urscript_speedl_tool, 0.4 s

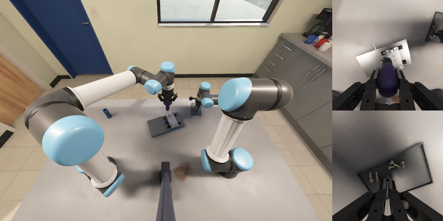R 289 828 635, 0 100 -1, 56 1 83, 3. L 11 609 533, 1 100 1, 100 -1 1, 34. Camera 1616, 0 80 60, 100 0 0

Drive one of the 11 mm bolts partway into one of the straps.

speedl(in_tool([0.000, 0.000, 0.000, 0.00, 0.00, 0.00]), a=5) # right
rq_move(255) # right
speedl(in_tool([0.000, 0.000, 0.012, 0.01, -0.01, 0.00]), a=5) # left
rq_move(182) # left
